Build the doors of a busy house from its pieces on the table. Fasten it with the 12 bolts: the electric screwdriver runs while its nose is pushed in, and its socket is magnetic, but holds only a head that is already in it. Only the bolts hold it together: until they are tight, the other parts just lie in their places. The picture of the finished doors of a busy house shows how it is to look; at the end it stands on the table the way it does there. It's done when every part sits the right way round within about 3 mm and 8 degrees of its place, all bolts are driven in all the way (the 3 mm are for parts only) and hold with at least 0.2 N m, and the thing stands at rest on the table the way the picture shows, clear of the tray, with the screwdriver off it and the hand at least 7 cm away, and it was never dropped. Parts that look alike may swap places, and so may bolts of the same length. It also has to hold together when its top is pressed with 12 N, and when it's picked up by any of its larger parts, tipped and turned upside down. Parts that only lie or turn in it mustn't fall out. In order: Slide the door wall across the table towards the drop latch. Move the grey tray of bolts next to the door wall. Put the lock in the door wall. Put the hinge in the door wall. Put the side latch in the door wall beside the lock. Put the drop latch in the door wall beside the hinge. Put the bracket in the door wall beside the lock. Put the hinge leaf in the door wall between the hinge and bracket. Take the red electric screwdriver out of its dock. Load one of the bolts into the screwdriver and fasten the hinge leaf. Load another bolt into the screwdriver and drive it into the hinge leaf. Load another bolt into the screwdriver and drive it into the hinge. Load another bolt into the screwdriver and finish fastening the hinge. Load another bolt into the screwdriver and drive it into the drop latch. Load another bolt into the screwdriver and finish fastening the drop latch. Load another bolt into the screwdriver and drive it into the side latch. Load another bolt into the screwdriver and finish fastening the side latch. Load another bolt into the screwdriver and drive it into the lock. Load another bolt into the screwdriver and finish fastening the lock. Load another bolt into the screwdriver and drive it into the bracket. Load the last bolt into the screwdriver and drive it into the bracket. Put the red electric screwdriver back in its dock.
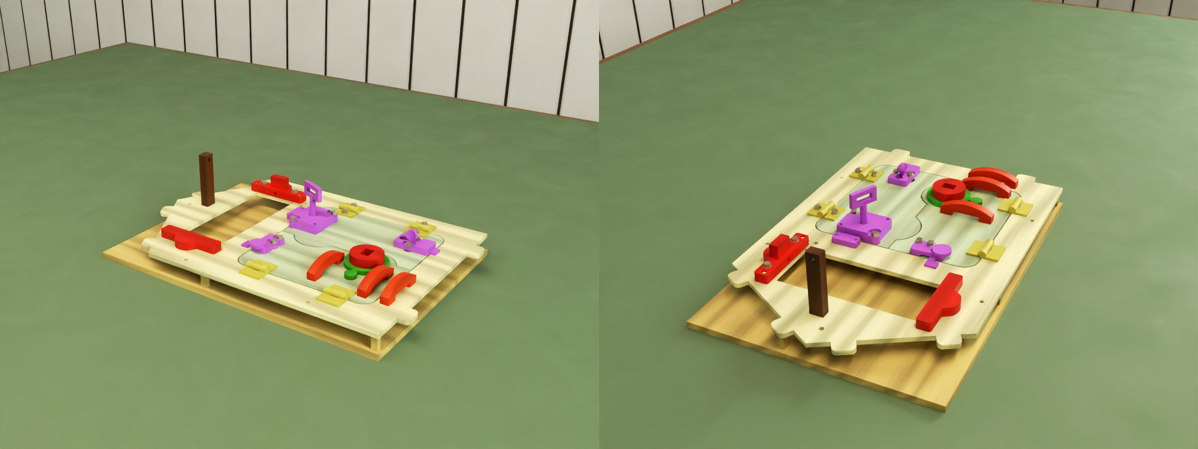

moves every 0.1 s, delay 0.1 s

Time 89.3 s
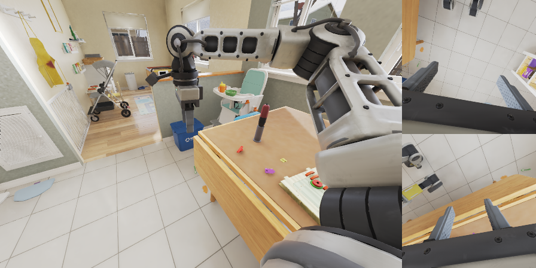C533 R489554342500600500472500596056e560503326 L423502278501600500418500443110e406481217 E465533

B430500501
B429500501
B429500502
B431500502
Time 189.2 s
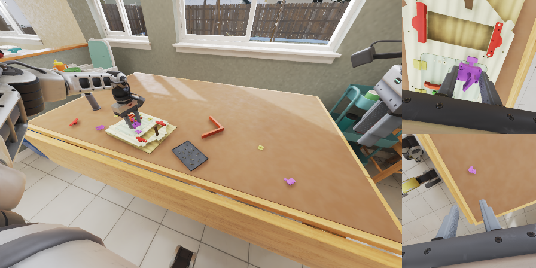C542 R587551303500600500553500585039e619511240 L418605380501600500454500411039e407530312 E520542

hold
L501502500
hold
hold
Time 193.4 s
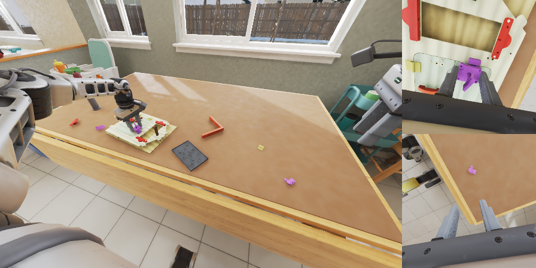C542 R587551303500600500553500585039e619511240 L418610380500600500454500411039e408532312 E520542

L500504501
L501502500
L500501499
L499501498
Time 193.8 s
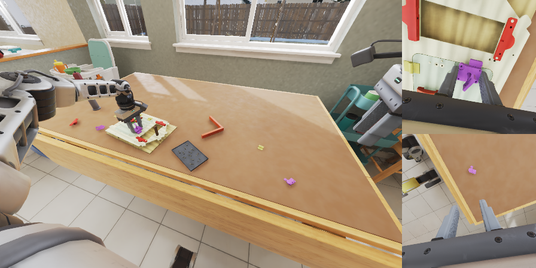C542 R587551303500600500553500585039e619511240 L418611381500600500455500411039e409533313 E520542

hold
L499501499
L499502500
L498502501
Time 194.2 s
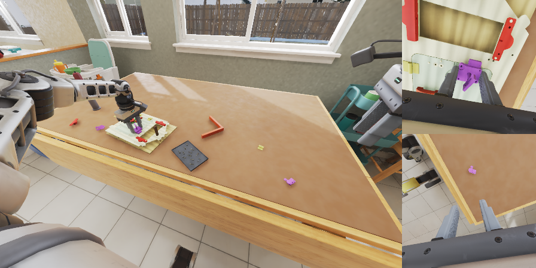C542 R587551303500600500553500585039e619511240 L418611380500600500455500411039e408532313 E520542

hold
L497502502
hold
hold
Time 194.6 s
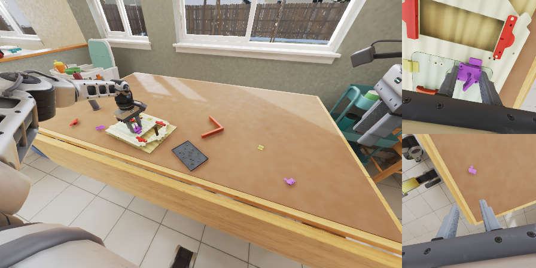C542 R587551303500600500553500585039e619511240 L417611381500600500455500411039e409533313 E520542

L499502500
hold
L500503499
L501503499
L501504499
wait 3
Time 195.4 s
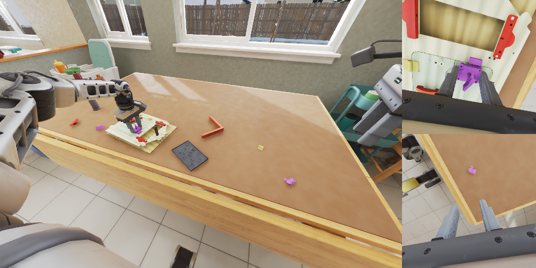C542 R587551303500600500553500585039e619511240 L417611381500600500455500411039e409533313 E520542

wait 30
L501502499
L502501499
L502500499
L502499499
L501500500
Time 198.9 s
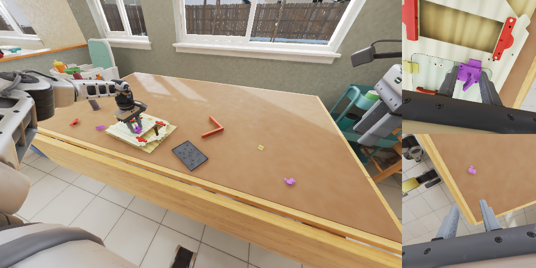C542 R587551303500600500553500585039e619511240 L418611380500600500455500411039e408532313 E520542

L501502501
L500502500
L500502499
L499502498
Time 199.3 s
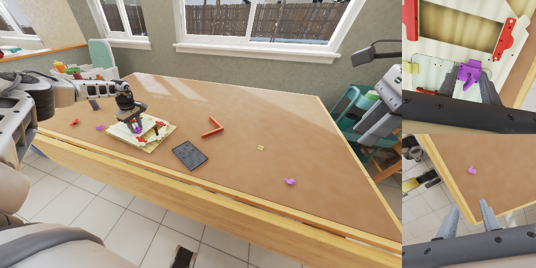C542 R587551303500600500553500585039e619511240 L418611380500600500455500411039e408533313 E520542

hold
L499502499
L499502500
L498501501
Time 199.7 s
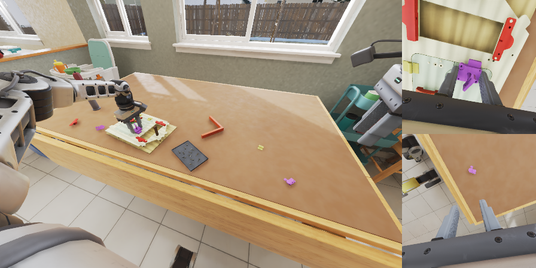C542 R587551303500600500553500585039e619511240 L418611380501600500455501411039e408532312 E520542

L497501501
L498501501
L498501501
hold
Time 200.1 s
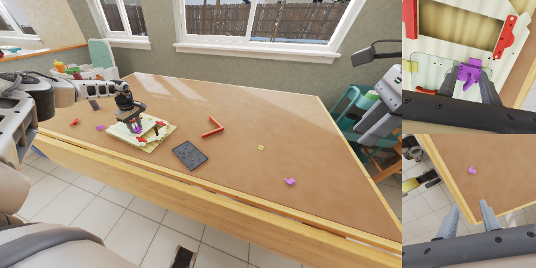C542 R587551303500600500553500585039e619511240 L417611380501600500455500411039e409533313 E520542

hold
L500501500
hold
L501501499
L500501499
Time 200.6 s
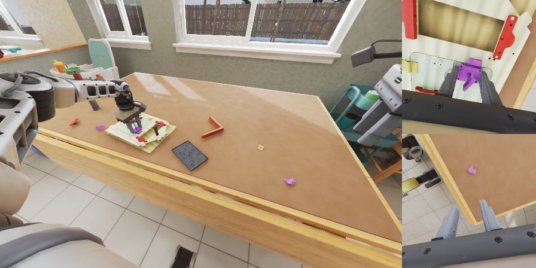C542 R587551303500600500553500585039e619511240 L417612380500600500455500411039e409533313 E520542

L500501500
hold
hold
hold
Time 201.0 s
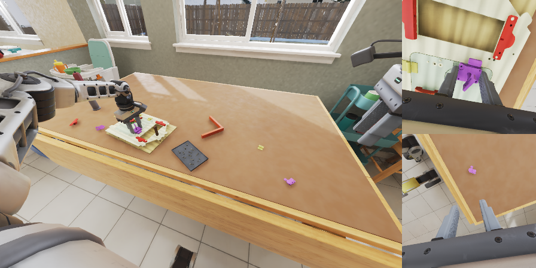C542 R587551303500600500553500585039e619511240 L417612380500600500455500411039e409533313 E520542

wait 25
L500501500500500500514
L500501500500500500509
hold
hold
hold
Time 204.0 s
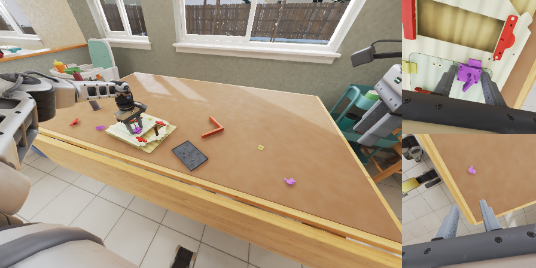C542 R587551303500600500553500585039e619511240 L417612380500600500455500411048e409533313 E520542

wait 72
L500499500
L500491500
L500481500
L500472500
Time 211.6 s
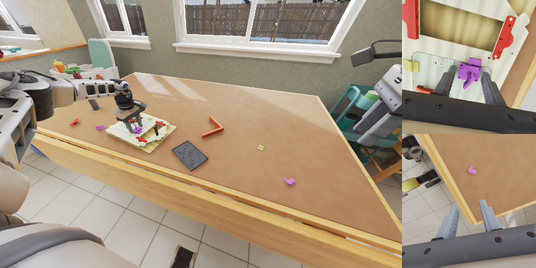C542 R587551303500600500553500585039e619511240 L417608380500600500455500411048e408531312 E520542

L500466500
L501462500
L501461500
L501466500
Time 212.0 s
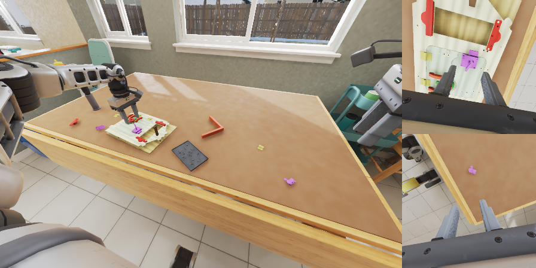C542 R587551303500600500553500585039e619511240 L417594380500600500455500411048e406527310 E520542

L500474500
L500485500
hold
hold
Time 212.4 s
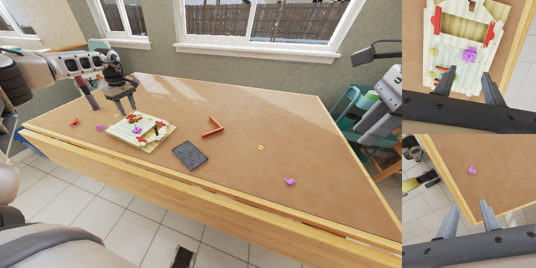C542 R587551303500600500553500585039e619511240 L418585380500600500455500411048e405523309 E520542

hold
L500500500
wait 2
R501500499500501500500 L502500501 B500500495
R504500496500502500500 L508500504500501500500 B500500484
R510500489500503500500 L519500509500503500500 B500500469
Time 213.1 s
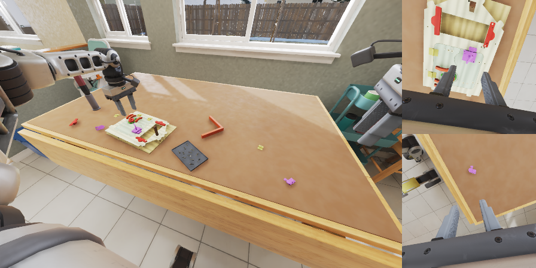C542 R588551302500600500554500584039e619512238 L418585381500600500455500411048e407523311 E520542

R515500484500505500500 L530499512500505500500 B500500455
R516500481500506500500 L534499513500506500500 B500500444
R515500482500505500500 L531500513500506500500 B500500436
R512500484500504500500 L526500510500504501500 B500500431
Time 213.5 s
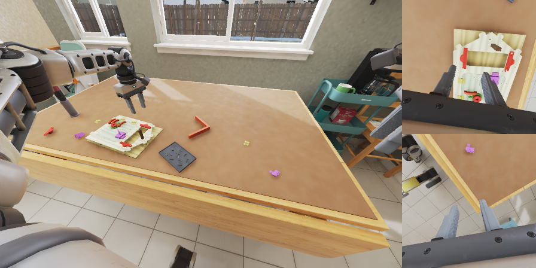C542 R593551297500600500559500581039e622513233 L429584385501600500449500414048e414523315 E520542

R509500488500503500500 L520500507500503501500 B500500428
R505499492500502500500 L512500504501502500500 B500500429
B500500433
R497500503 L495500499 B500500440
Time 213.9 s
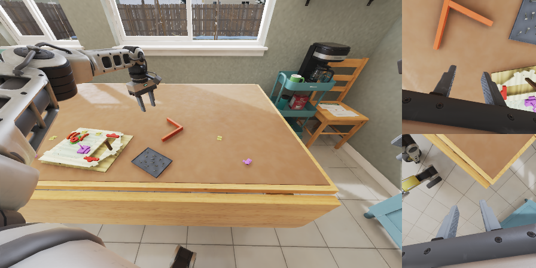C542 R597551291500600500563500578039e624515224 L438585389500600500445500417048e424524320 E520542

R494501508499498500500 L487500496500498500500 B500500450
R491500512499496500500 L479500493500496500500e484495492 B500500462
R487499516500495500500 L472500490500495500500 B500500476
R484500519500495500500 L467500487500495499500 B500500490
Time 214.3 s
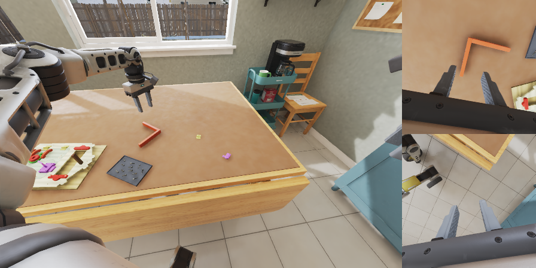C542 R595551294500600500561500580039e622514230 L433584387500600500447500415048e417522317 E520542

R484500519500495500500 L466501486500494499500
R486500516500495500500 L472501488500495500500
R492500510 L484499492
R497500504501499500500 L494499496499499500500
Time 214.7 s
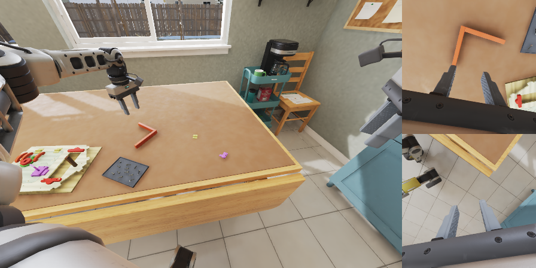C542 R588550302500600499554501584039e619512240 L419584381500600500454500411048e406522310 E520542

hold
R499500500 L499500500
hold
hold
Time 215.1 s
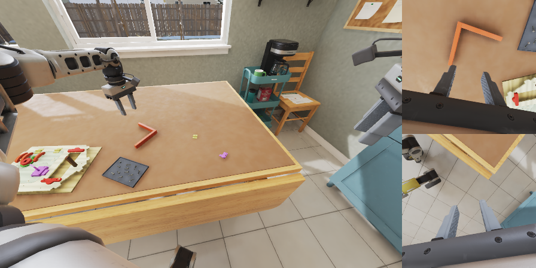C542 R587551303500600500554500584039e619512240 L418584380500600499455500411048e406522310 E520542

hold
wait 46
L506502499500503500500
L518505499500508500500
L531508498500514500500
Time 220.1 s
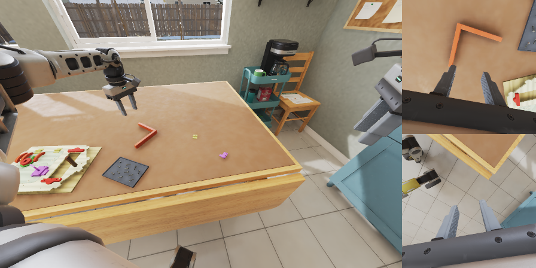C542 R587551303500600500554500584039e619512240 L420585380500600499452500412048e406522310 E520542

L541511497500519500500
L545513496500521500503
L546513496500522500500
L547513496500522500496
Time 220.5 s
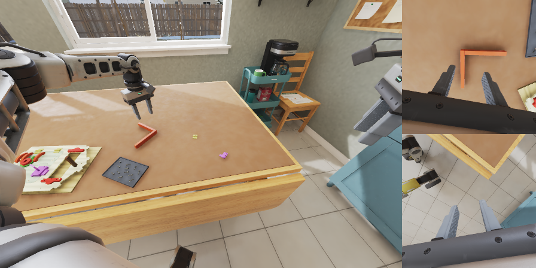C542 R587551303500600500554500584039e619512240 L437590379500600499429499429051e410523313 E520542

L548513496500523499500
L548514496500523499500e524502511
L548513496500523500500
L547513496500522500500
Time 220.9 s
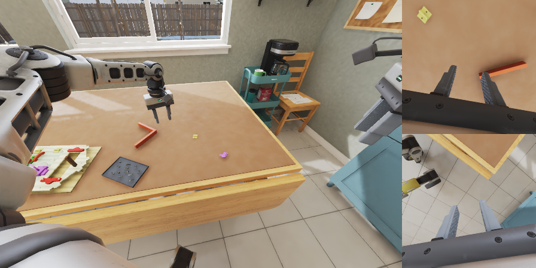C542 R587550303500600500554500584039e619512240 L458595377500600499409500458047e419523317 E520542

L547514496500522499500
L547514497501522499503
L547513498501521500500
L542512498500519500494
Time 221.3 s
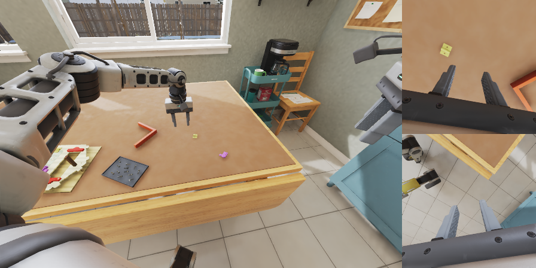C542 R587550303500600500554500584039e619512240 L479601376500600500400500490050e432526322 E520542

L534509497500516500500
L523506498500511500500
L511503499
hold
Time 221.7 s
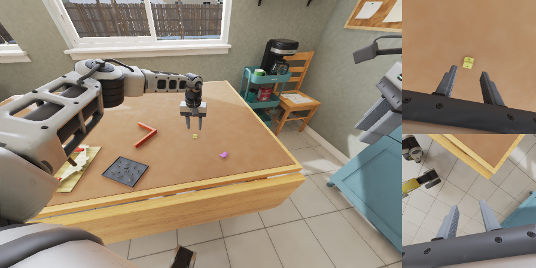C542 R587550303500600500554500584039e619512240 L492604375500600500401500511044e444530324 E520542

L499500500501500499500
hold
L500499500500500500500
hold
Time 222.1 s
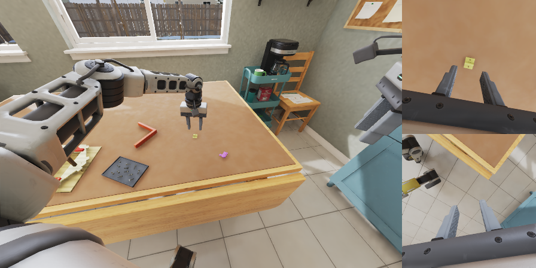C542 R587550303500600500554500584039e619512240 L492604375500600500401500511044e444530324 E520542

hold
hold
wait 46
L500504500500500500494
L499511500
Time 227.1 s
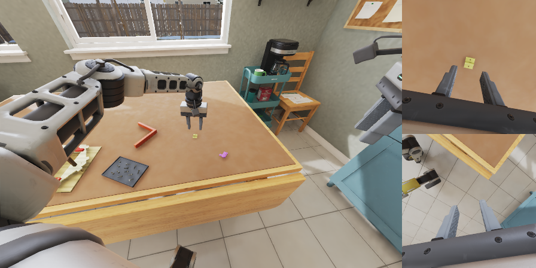C542 R587550303500600500554500584039e619512240 L492604375500600500401500511040e444531324 E520542

L499516500500500500496
L499517500
L500516500
L500515500
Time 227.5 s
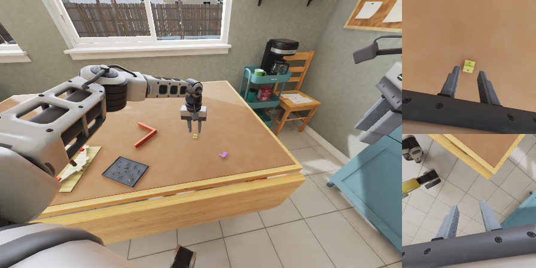C542 R587550303500600500554500584039e619512240 L492610375500600500401500511034e445533324 E520542

L500513500
L500511500
L501509500
hold
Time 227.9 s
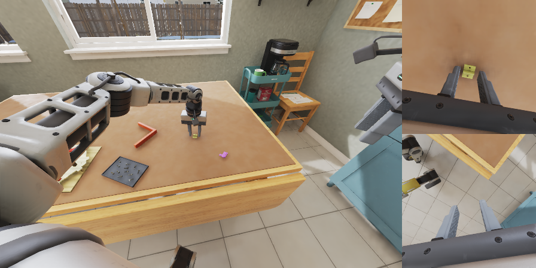C542 R587550303500600500554500584039e619512240 L492616375500600500401500511034e446537324 E520542

L500501500
L500500500500500500466
hold
hold
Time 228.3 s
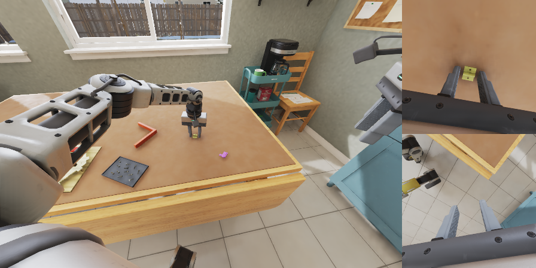C542 R587550303500600500554500584039e619512240 L492617375500600500401500511026e447538324 E520542

hold
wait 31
R499501501 L500499500
R492508506500494500500 L500492500
R483517512500487500504 L499482499e495486500
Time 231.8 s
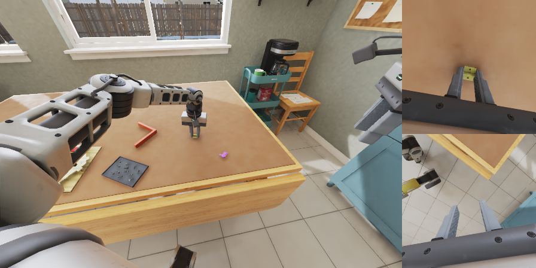C542 R587550303500600500553500585039e619512240 L492617375500600500401500511021e447537324 E520542

R475524518500481500500 L497475493500502500500
R470528521500478500500 L494473486500503500500
R467529523500476500500 L490477475499506500500
R467528523500474500500 L486479467499508500500
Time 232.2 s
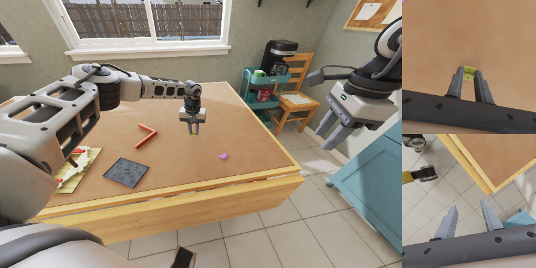C542 R575563311500600500526500597043e615515249 L490608370500600501401500514021e441532324 E520542

R467529523501473500500 L485481463500509500500
R467530524501473500500 L486481462500509500500e468482489
R466530524500473500503e475514528 L486482463499509500500
R466530523500473500500 L486483465499509500500
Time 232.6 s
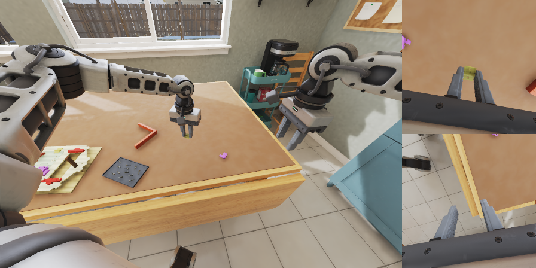C542 R559576323500600499480501598046e603522266 L483597352501600501404500529021e422521318 E520542

R466529523501473500496 L488485471499507500500
R466531523501473501497 L491490477499505501500
R467531525500474500500 L495494487499503501500
R467531525500474500500
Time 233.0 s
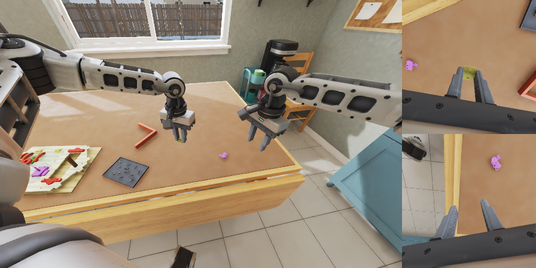C542 R546588332500600500447500585043e593527275 L480593343500600501407500537021e416519315 E520542

R467530525501474500500
R469529523501475500500
R473525520501479500500
R478521515501484500500
